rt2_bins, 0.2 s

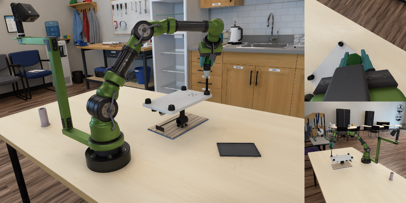R 551 -116 1050, 45 43 -78, 69 -72 0, 36. Camera -481 -666 1258, 71 63 -32, 65 -76 -6

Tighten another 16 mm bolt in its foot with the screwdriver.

0 128 126 128 128 128 128 184
